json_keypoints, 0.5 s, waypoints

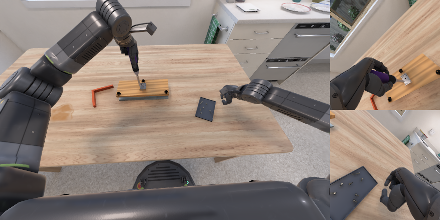R 465 -350 56, 0 0 -100, 99 -12 0, 1, tips 17 35 106, 18 59 108, 6 43 74, -10 41 66, -22 39 60. L 586 112 226, -8 8 -99, -100 -1 8, 22, tips 21 -28 124, 25 -65 125, 5 -64 125, -10 -43 56, -22 -42 51. Base. Head -3 53. Camera 109 -6 554, 53 -3 -85, -6 -100 0
{"right": {"points": [464.9, -350.4, 175.7, 454.7, -349.1, 55.7, 475.5, -351.7, 55.8], "thumb": [17.4, 35.1, 106.2], "index": [18.2, 59.0, 107.7], "middle": [6.2, 43.2, 73.9], "ring": [-9.7, 40.5, 65.8], "little": [-21.7, 38.8, 59.5]}, "left": {"points": [596.0, 102.0, 344.7, 565.2, 111.7, 227.3, 606.8, 112.0, 223.8], "thumb": [20.6, -27.8, 123.6], "index": [24.6, -65.1, 125.4], "middle": [5.3, -63.9, 124.6], "ring": [-10.3, -42.9, 56.3], "little": [-21.7, -41.5, 51.0]}, "base": [0.0, 0.0, 0.000], "head": [-0.059, 0.922]}

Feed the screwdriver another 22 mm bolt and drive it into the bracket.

{"right": {"points": [464.8, -350.6, 175.7, 454.5, -349.3, 55.7, 475.5, -351.9, 55.7], "thumb": [17.4, 34.9, 106.2], "index": [18.1, 58.5, 107.7], "middle": [6.1, 43.2, 74.0], "ring": [-9.7, 40.6, 65.9], "little": [-21.5, 38.7, 59.5]}, "left": {"points": [595.8, 102.1, 338.0, 572.8, 111.9, 219.9, 598.9, 112.1, 217.7], "thumb": [19.6, -50.7, 115.6], "index": [22.4, -53.3, 122.3], "middle": [5.8, -52.9, 120.4], "ring": [-10.0, -41.4, 56.7], "little": [-21.2, -41.0, 51.3]}, "base": [-0.5, 0.3, 0.001], "head": [-0.063, 0.923]}
